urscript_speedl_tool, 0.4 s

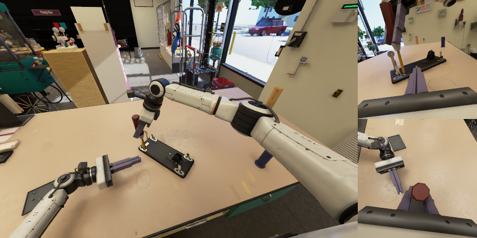R -195 408 393, -50 87 -1, -1 0 100, 30. L -195 514 316, 84 19 50, 51 0 -86, 2. Base. Head -14 40. Camera 571, 0 64 77, 100 0 0

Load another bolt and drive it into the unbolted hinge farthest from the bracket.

speedl(in_tool([0.059, -0.028, -0.098, 0.00, 0.00, 0.00]), a=5) # right
rq_move(255) # right
speedl(in_tool([0.000, 0.000, 0.000, 0.00, 0.00, 0.00]), a=5) # left
rq_move(254) # left
set_base([0.000, 0.000, 0.000])
set_head([0.00, 0.00])
